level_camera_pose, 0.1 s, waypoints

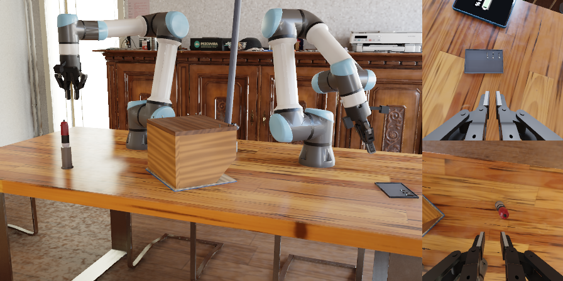R -541 189 1676, 0 100 0, -97 0 23, 27. L 529 327 1390, 37 93 -7, -4 -6 -100, 10. Camera 491, 0 22 98, 100 0 0
R365547669500600500403500523027 L632582598537593493496494400010

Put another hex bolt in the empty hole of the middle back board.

L645587596549587493494496400010
